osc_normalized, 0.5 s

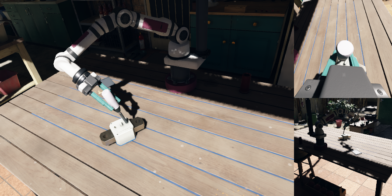R 452 -55 179, -11 73 -67, 97 -7 -23, 33. Camera 872 454 650, -63 -51 -59, -54 83 -14

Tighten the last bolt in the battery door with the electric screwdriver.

[0.055, -0.024, 0.052, 0.068, 0.106, -0.001, 1.00]
